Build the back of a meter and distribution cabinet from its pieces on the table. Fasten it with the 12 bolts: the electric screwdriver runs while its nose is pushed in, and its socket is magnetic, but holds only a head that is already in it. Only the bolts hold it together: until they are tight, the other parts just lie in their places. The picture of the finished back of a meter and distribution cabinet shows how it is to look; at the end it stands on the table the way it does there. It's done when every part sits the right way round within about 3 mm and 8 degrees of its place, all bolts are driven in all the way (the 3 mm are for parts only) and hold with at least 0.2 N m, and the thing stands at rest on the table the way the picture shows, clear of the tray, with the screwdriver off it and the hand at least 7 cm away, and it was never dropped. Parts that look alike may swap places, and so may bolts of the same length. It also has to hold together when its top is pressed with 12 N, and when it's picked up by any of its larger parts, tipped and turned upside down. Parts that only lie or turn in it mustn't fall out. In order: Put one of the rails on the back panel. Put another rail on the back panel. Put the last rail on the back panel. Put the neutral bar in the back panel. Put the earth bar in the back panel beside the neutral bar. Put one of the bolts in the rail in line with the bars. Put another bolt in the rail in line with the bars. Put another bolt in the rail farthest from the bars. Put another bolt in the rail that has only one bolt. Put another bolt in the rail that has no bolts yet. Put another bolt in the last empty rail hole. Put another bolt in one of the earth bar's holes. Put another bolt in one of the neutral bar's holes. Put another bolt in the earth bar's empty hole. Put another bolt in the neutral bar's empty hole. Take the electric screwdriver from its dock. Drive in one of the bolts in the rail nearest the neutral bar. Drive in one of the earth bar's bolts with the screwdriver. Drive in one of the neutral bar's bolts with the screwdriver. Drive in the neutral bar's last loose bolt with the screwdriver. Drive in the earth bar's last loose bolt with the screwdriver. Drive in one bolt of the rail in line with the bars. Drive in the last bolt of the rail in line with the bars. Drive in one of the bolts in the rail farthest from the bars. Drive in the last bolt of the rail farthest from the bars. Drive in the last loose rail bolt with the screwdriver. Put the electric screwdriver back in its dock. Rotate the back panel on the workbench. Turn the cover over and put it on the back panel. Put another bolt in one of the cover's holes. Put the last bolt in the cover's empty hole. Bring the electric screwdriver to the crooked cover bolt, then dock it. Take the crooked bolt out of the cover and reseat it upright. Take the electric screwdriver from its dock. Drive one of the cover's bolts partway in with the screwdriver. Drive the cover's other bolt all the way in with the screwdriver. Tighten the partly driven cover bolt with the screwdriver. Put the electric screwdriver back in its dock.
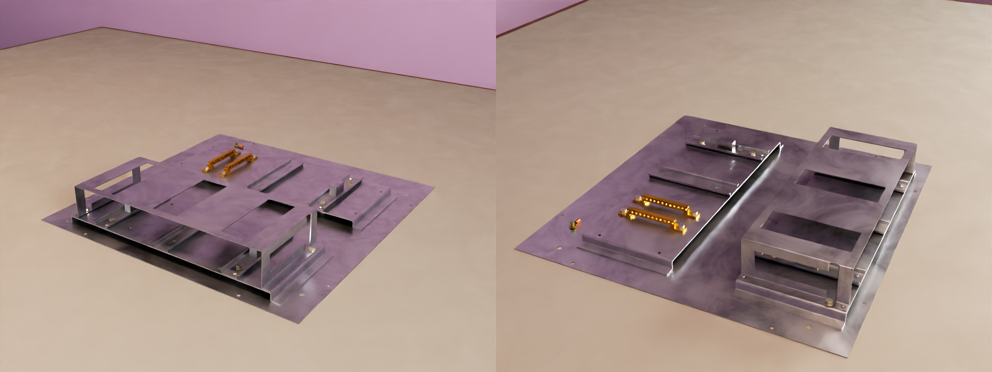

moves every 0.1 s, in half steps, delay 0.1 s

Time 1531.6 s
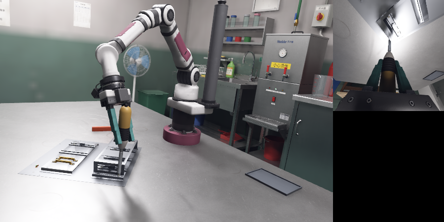C513 R477563416531591473570497571033

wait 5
R500500500500506500500
R500502498500512502500
R500502498500512502500
hold
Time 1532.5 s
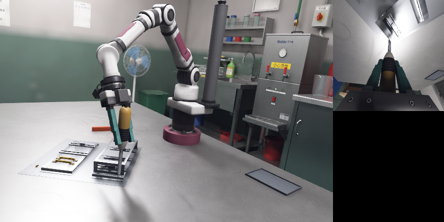C513 R476563416530591472572498569033

hold
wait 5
R500500500
R500502500
R500502500
